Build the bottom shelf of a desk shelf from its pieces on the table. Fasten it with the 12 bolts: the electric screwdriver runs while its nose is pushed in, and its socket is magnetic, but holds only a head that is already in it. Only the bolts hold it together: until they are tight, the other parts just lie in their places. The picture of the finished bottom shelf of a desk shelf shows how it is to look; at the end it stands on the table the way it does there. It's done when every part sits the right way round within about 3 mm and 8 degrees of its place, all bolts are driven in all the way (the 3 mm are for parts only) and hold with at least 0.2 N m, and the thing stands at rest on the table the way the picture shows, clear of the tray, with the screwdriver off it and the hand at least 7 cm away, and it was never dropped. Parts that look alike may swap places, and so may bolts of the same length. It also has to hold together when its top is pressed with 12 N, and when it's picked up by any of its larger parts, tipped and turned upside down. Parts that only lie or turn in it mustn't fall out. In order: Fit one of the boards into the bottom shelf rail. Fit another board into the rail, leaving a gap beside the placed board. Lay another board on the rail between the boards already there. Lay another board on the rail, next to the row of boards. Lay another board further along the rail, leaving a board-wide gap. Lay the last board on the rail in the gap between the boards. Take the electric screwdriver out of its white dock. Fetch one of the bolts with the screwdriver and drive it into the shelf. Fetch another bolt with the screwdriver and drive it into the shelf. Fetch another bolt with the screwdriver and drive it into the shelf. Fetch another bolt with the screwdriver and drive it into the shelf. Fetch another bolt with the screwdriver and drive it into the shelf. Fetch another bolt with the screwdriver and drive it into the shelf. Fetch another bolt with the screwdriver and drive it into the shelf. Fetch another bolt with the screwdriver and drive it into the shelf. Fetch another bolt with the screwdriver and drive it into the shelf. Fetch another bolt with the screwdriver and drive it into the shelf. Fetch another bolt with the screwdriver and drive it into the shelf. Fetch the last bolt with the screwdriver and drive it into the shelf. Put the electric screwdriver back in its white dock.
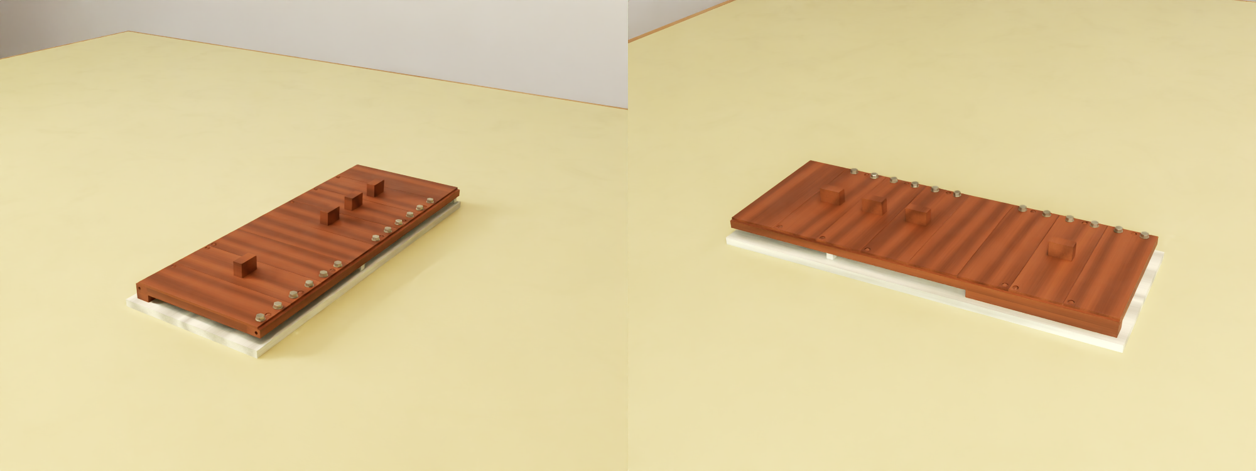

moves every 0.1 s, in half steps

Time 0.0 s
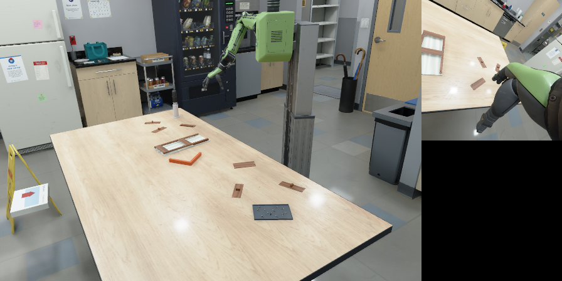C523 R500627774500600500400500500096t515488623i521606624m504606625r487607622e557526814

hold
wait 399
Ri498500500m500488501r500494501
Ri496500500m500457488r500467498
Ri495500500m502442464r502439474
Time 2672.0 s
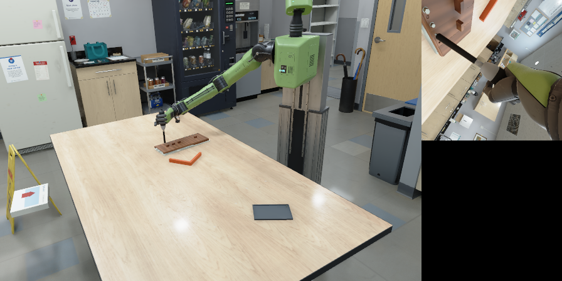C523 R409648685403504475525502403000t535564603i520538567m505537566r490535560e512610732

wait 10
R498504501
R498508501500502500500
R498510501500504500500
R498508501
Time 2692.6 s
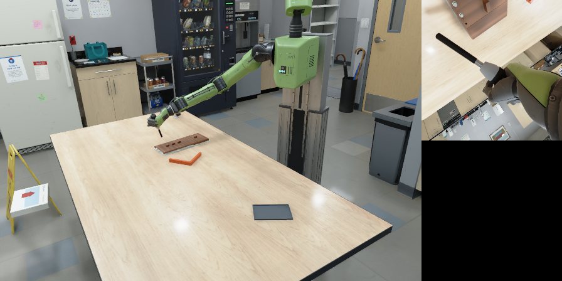C523 R400648687403505522483553417000t535564603i520538567m506537566r491535560e511611730

R485504539499534486500
R489504539499534486500
R495508539498534484500
R498510537496534485500
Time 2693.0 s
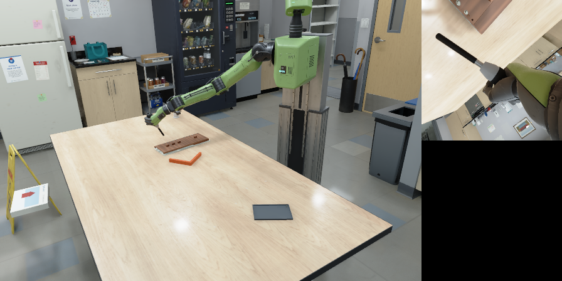C523 R397650696412514546468554422000t535564603i520538567m505537566r490535560e509611725

R501510537496534485500
R504510535498534484500
R510510533498536484500
R513510530495534484500m500510493
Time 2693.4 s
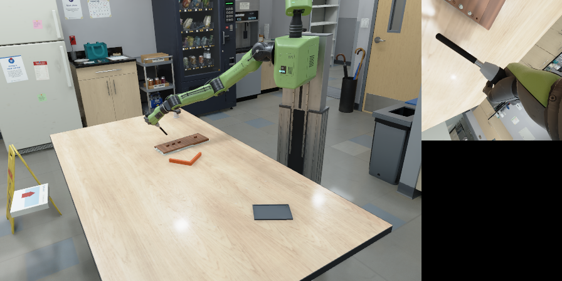C523 R398652704426522564456557430000t535564603i520538567m505537567r490535560e506612720

R515510529495534484500
R518510529495534484500
R521508530496534482500
R523508530498534484500m501510494
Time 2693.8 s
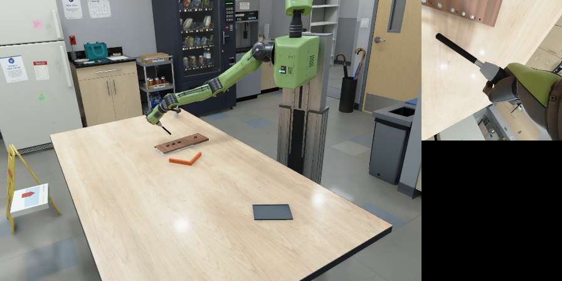C523 R403655713450531581445561442000t535564603i520538567m505537566r490535560e504611715

R526506528498534484500
R528504526496534485500
R528502526498534484500
R531500527498534484500
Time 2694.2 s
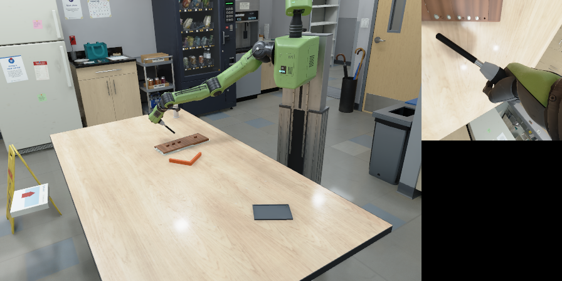C523 R408656719471536589440566454000t535564603i520538567m506537567r490535560e501609711

R534498527498534484500
R536496527499534483500
R538492529499534483500
R536490527501532484500
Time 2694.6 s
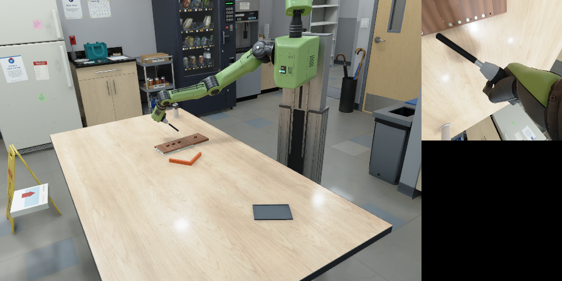C523 R418656726502538592439574471000t535564603i520538567m506537567r490535560e498606707

R533490523500528487500m499510493
R525492516501520492500
R513494507499512496500r499509494
R504496502
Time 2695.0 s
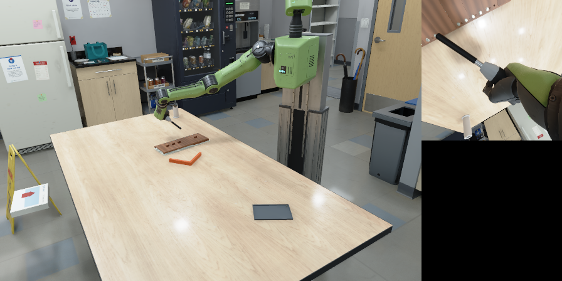C523 R424655730517537591440578480000t535564603i520538567m505537566r490535560e496604706

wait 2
Rm500510493
R499498498498500501500
hold
B500500502
R498498491498498501500 B500500507
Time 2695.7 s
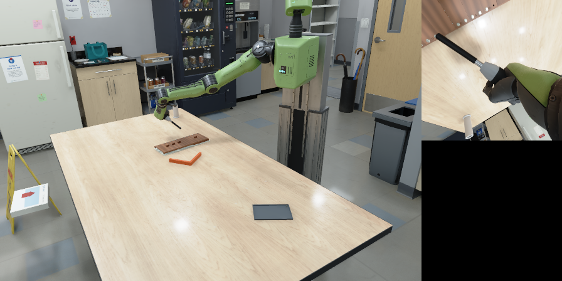C523 R424654730519537591440578480000t535564603i520538567m505537566r490536560e496603706

R498498478497496502500 B500500515
R499496466496492501500r499509493 B500500523
R500496457494490499500e504506489 B500500531
R500496454496492501500 B500500538
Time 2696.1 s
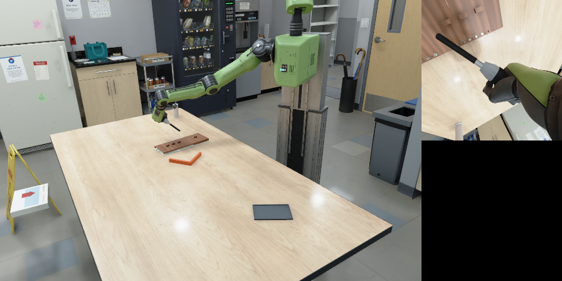C523 R421654712509539592442577473000t535564603i520538567m505537566r490535560e496603698

R501498456496492501500 B500500545
R499494460496492501500m501510493 B500500551
R503498462494492499500 B500500557
R506496462494494499500 B500500562
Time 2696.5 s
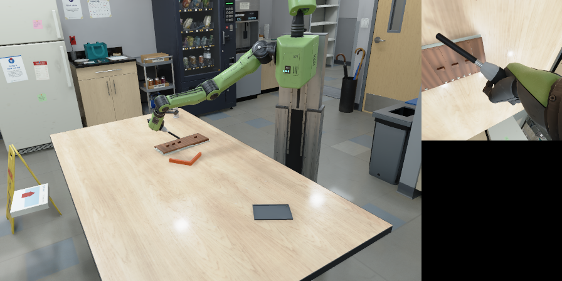C523 R419654676490542590449576459000t535564603i520538567m506537566r490535560e496606679

R507494467494494499500 B500500567
R507496469496494498500 B500500572
R508498471496494498500m500510493 B500500577
R509498473496494498500 B500500580
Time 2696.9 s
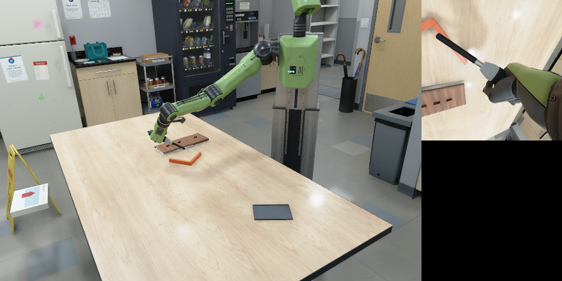C523 R427654631468544584462576447000t535564603i520538567m506537566r490535560e499607653

R510496477497494500500i501507492 B500500583
R509496483497496500500 B500500585
R509498485497498500500m499510493 B500500586
R507498489496498498500 B500500587
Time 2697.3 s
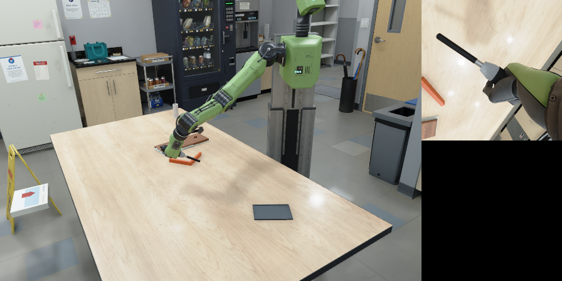C523 R447653584447545572479575437000t535564603i520538567m506537566r490535560e510608626

R505498491 B500500587
B500500586
Ri501506491 B500500586
R500498500 B500500584
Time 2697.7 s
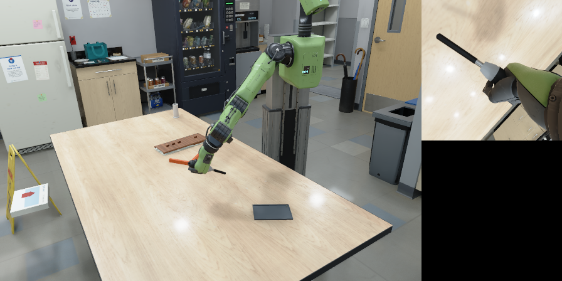C523 R477653544431546556496575434000t535564603i520538567m505537566r490535560e527608602

R497498502500500500500 B500500580
R491498505500502500500 B500500577
R488500507500504500500 B500500573
R485500507500504500500 B500500569
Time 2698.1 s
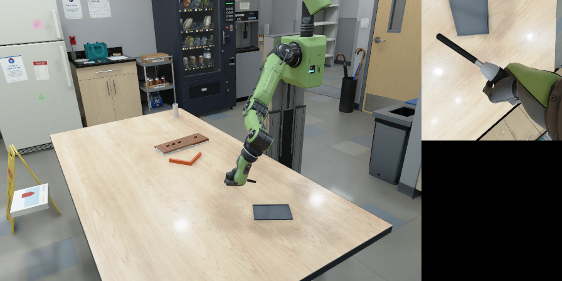C523 R509653518420545540509575435000t535564603i520538567m505537566r490535560e546607585

R482498506498504501500 B500500564
R479498506498504501500r500509494 B500500558
R476500508501504502500 B500500553
R472500509501506502500m500510494 B500500547
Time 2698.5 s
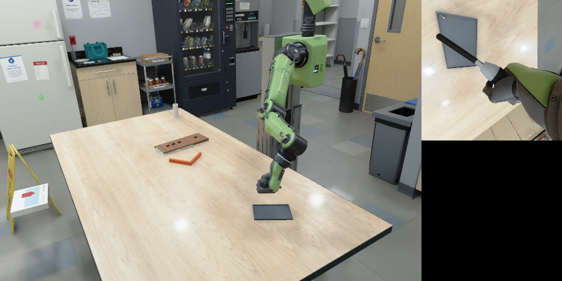C523 R534654504414543528517576437000t535564603i520538567m505537566r491535560e562607575

R471500508500506503500 B500500539
R466500506500508503500i500506491 B500500532
R462502507501508502500 B500500525
R462500507501508502500 B500500517
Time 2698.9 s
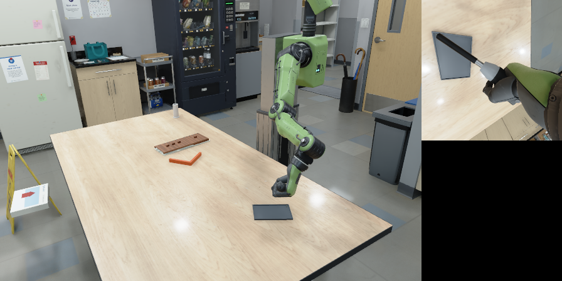C523 R544654499412540525518577438000t535564603i520538567m505538567r491536560e571605570

R462502507501508502500 B500500509
R459502506501508502500m501510493r499509493
R464500505500508500500
R475498504500506500500
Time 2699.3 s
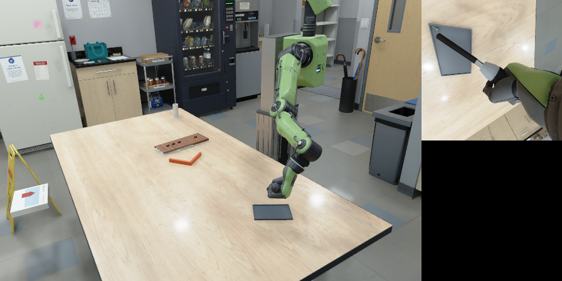C523 R539654499412538529513578438000t535564603i520538567m506537567r491535560e571603568

R486498501m500510493
hold
hold
R503498500499500498500
hold
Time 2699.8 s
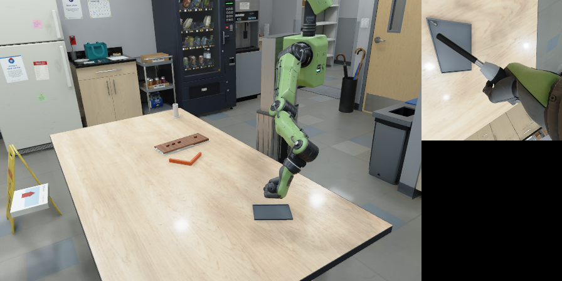C523 R537654500412537531512578438000t535564603i520538567m506537566r491535560e570603568

Rm499510493
hold
R501498502
Re500500500
R500498503
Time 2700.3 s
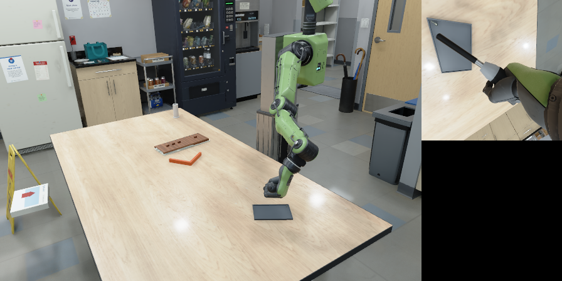C523 R537654500412538530512578438000t535564603i520538567m505537566r490535560e570601569

R501510502
R502522499i501506490m500510493e502524499
R503540498e500544500
R502550499e500558497
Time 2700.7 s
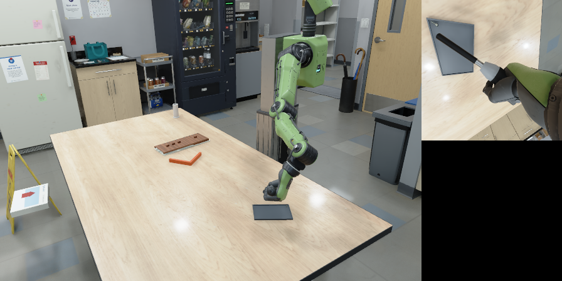C523 R537659501412538530512578438000t535564603i520538567m505537566r490535560e571605569

R500550497e500558497
R500546497e500554497
R503536498e500546497
R503518498
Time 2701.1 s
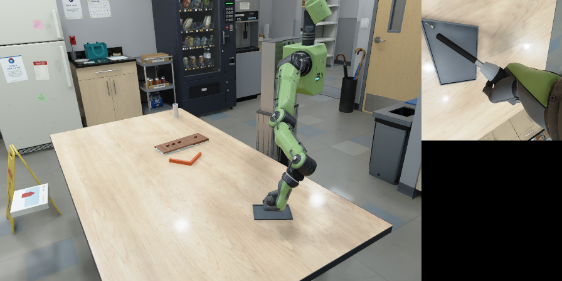C523 R537669500412538530512578438000t535564603i520538567m505537566r490535560e570616569

hold
Ri501506491
Rr499509494
hold
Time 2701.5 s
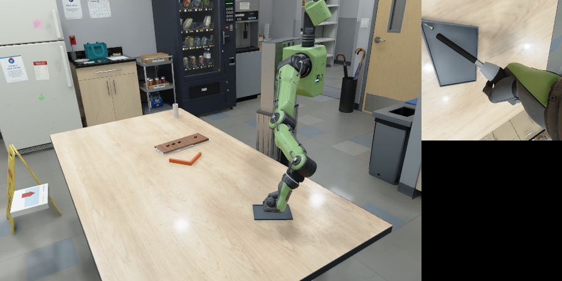C523 R537670500413538530512578438000t535564603i520538567m505537566r490535560e571616569

hold
hold
hold
hold
Rm501510493
hold
hold
Rm500510493
hold
Ri500506491
Rr499509493
hold
hold
Rm499510493
hold
hold
hold
hold
hold
hold
hold
Ri501506491
hold
Rm501510493
hold
hold
Rm500510493r499509494
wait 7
Rm499510493
hold
hold
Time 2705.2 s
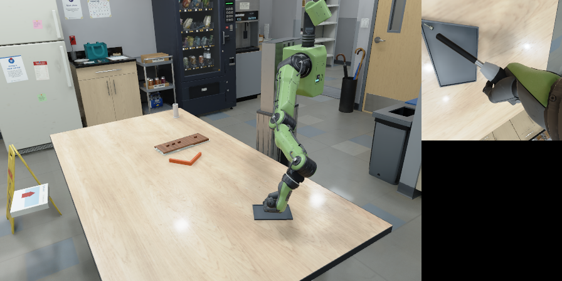C523 R537670500413538530512578438000t535564603i520538567m505537566r490535560e571616569

hold
Rr500509494
Rm500510493
hold
hold
hold
hold
Rr499509493
hold
hold
hold
hold
Rm501510493
hold
hold
hold
hold
hold
Rm499510493r499509494
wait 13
Rm501510494
hold
hold
R505502496499496498500m500510493
R509508493496494498500
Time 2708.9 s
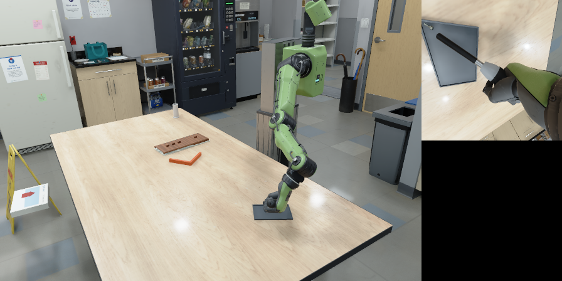C523 R537670500412538530512578438000t535564603i520538567m506537567r490535560e571617569

R509512493
R506512495498498497500
R503510498i500507491
R503506500
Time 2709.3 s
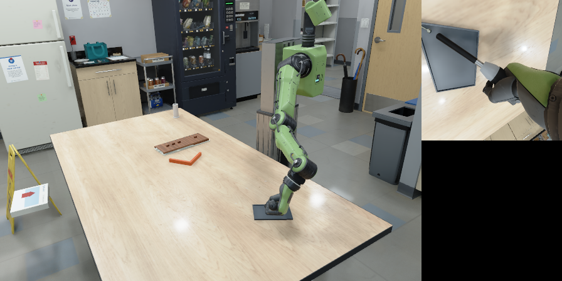C523 R538673499412539527515576437000t535564603i520538567m506537566r490535560e571618569

R502504503
R502502503m499510493r500509493
R504500502500500500500
R504500502
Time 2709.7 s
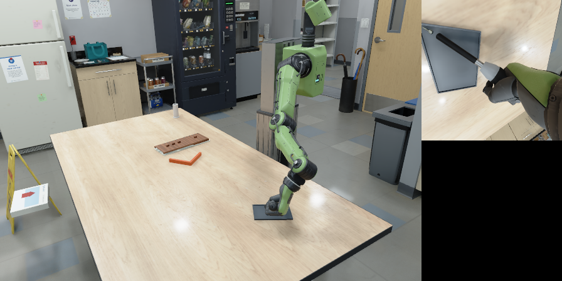C523 R538674500412539527514576437000t535564603i520538567m505537566r491536560e571618570

hold
hold
Rm500510493
hold
hold
Ri501506491r499509493
hold
hold
hold
hold
R500498500
hold
hold
Rm501510493
hold
hold
Rm500510493
hold
hold
hold
hold
hold
hold
hold
Rm499510493
hold
hold
hold
hold
Rm500510493
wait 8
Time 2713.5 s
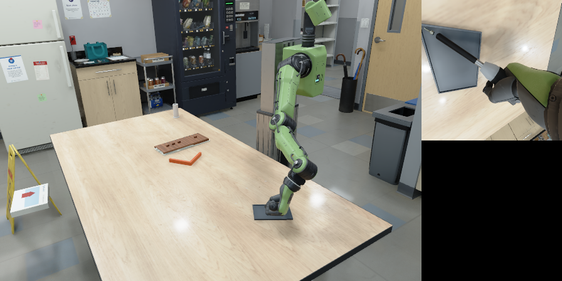C523 R539674500412539527514577437000t535564603i520538567m506537566r490535560e571618570

hold
hold
Ri501506491
Rm501510493
hold
hold
Rm500510493
hold
hold
hold
hold
hold
hold
Rm499510493
hold
hold
hold
hold
hold
Rm500510493
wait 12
Ri500506491m501510493
hold
hold
Rm500510493
R504496499
R507494499498496501500
R507494499
R504496502500498500500
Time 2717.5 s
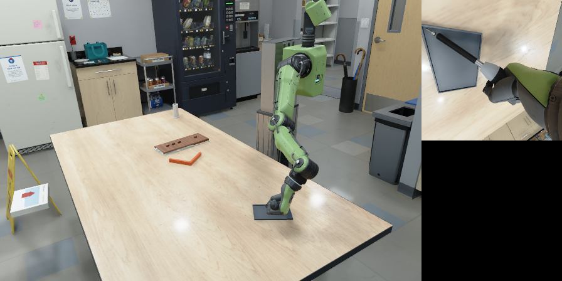C523 R540673500411538526514577437000t535564603i520538567m506537566r490535560e570619571

R504496502
R504498502502500499500
R504498502i501506491m499510493
R505498504500502500500
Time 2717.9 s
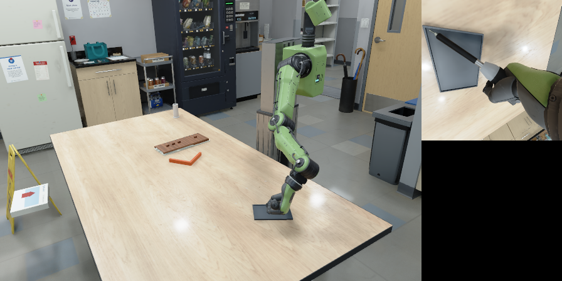C523 R540673501411537526514577438000t535564603i520538567m506537566r490535560e570619571

hold
R502498503
R502498503r499509493
R502498503
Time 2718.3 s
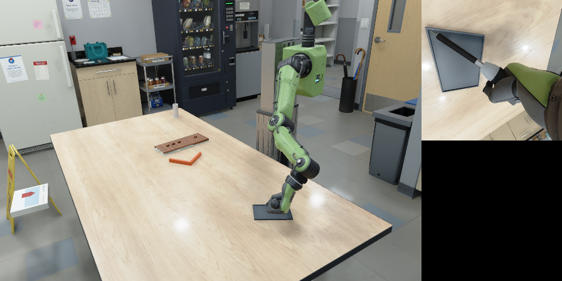C523 R540673502411537527513577438000t535564603i520538567m505537566r490535560e570620571

R504498502502500499500m500510493
R504498502
hold
R503500500
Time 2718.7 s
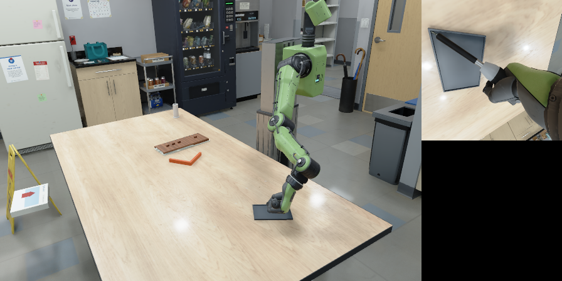C523 R541672502411536527513578439000t535564603i520538567m505537566r490535560e570620572

hold
R502502499
R500504500
hold
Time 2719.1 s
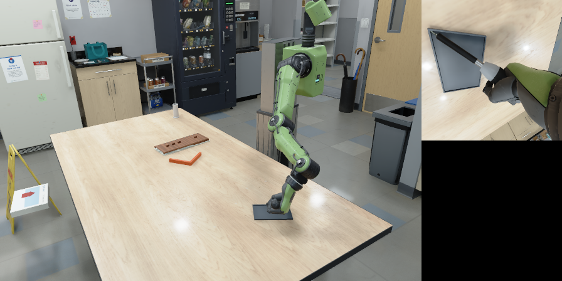C523 R540673502411536527513578439000t535564603i520538567m505537566r490535560e570620572

R501502502
hold
R504500502500500500500
hold
hold
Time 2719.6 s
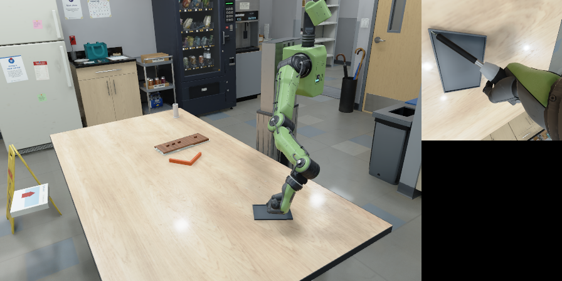C523 R541673503411536528513578439000t535564603i520538567m505537566r490535560e570620572

R504498502m501510493
hold
R504498502
R504498502m500510493
R504496502
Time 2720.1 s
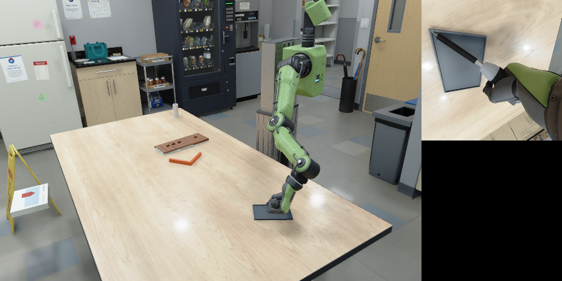C523 R541673503411536528512578439000t535564603i520538567m506537566r490535559e570620572

hold
R504496502
Rr499509494
R503496500
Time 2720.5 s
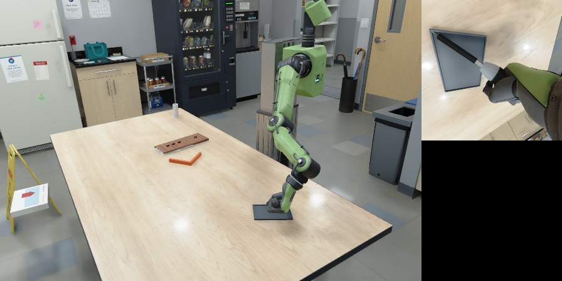C523 R541673503411536528512578438000t535564603i520538567m506537566r490535559e569621572

hold
R504496499m499510493
hold
R503498498
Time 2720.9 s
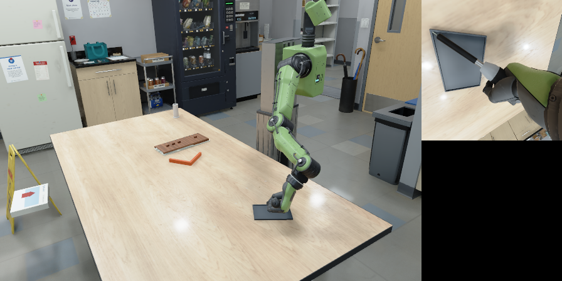C523 R541672503411535528512578438000t535564603i520538567m505537566r490535560e569621572

R502500496
R501500494
R499498493
R499496493499498498500
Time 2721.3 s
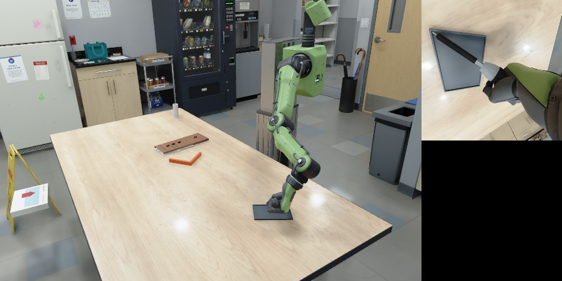C523 R541672502411536528512578439000t535564603i520538567m505537566r490535560e570620572

R498494491m500510493
R498492491
R498492491499500498500
R499494493
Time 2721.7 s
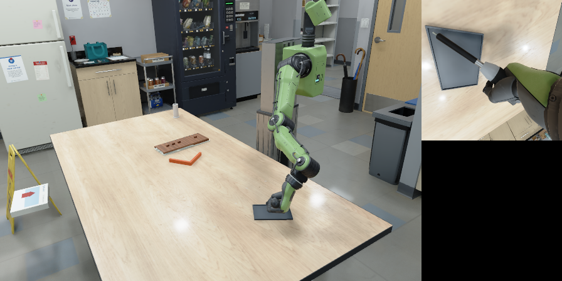C523 R540671501411536527513578438000t535564603i520538567m505537566r490535560e570619571

R499494496i500506490
hold
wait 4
Rr500509494
hold
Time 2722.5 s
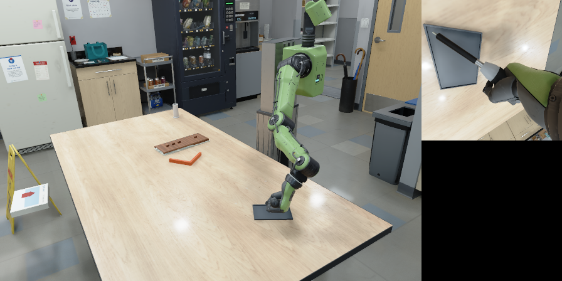C523 R540671501411536527513577438000t535564603i520538567m506537566r491536560e570619571

Ri501506491m501510493
hold
hold
Rm500510493
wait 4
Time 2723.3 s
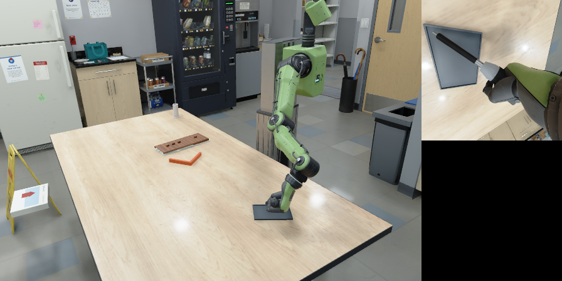C523 R540671501411536527513577438000t535564603i520538567m506537566r491535560e570619571

hold
Rm499510493r499509493
hold
hold
hold
hold
hold
hold
hold
Rm500510493
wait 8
Rr499509494
hold
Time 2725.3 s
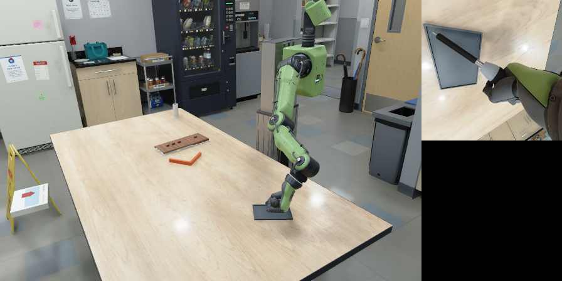C523 R540671501411536527513577438000t535564603i520538567m505537566r490535560e570619571

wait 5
Rm501510493
hold
hold
hold
Rm500510493r499509493
hold
hold
hold
Rm499510493
hold
hold
hold
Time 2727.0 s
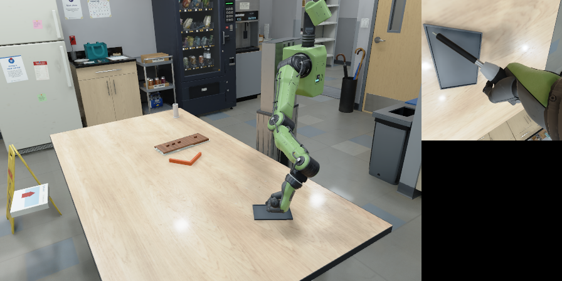C523 R540671501411536527513577438000t535564603i520538567m505537566r490535560e570619571

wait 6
Rm500510493
hold
hold
hold
hold
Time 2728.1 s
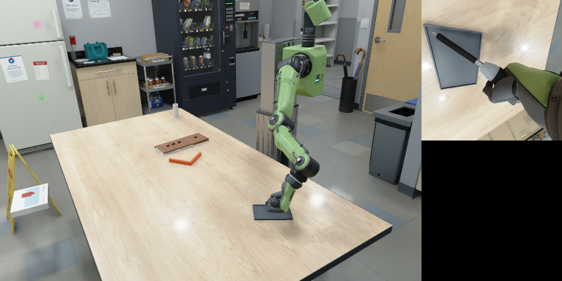C523 R540671501411536527513577438000t535564603i520538567m505537566r490535560e570619571

hold
hold
hold
hold
hold
Rm501510493
Rr500509494
hold
hold
hold
hold
Rm499510493
hold
hold
Rr499509494
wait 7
Rr499509493
hold
hold
R502492499
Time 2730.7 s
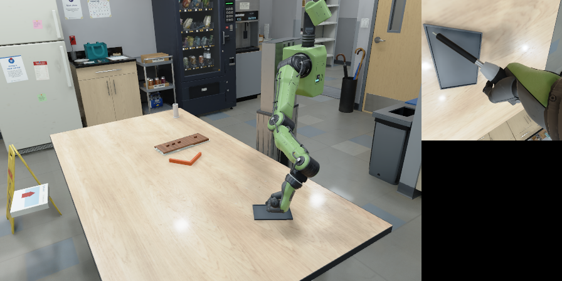C523 R540671501411536527513577438000t535564603i520538567m505537566r490535560e570619571

R502482499500502500500
R502474499
R503472500501502502500
R503472500
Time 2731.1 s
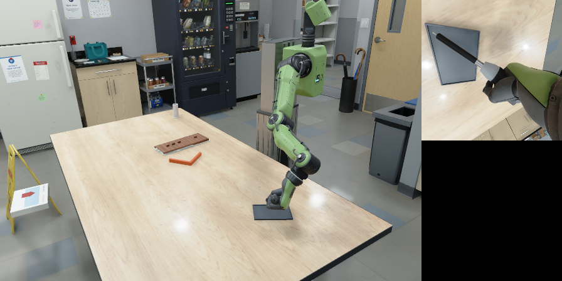C523 R540666501411535528511578438000t535564603i520538567m505537566r490535560e569618570

R503474500503502500500
R505478491497498500500m501510493
R508484478490492497500
R515486463483486498500
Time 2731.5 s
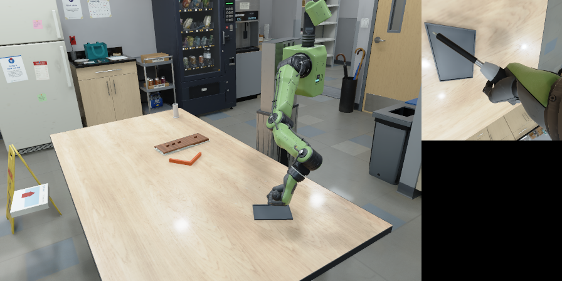C523 R541662499410535525512577437000t535564603i520538567m506537566r490535560e568617570

R520484454476480496500
R524484446472476496500
R525484445472474496500m500510493
R527482446474474495500
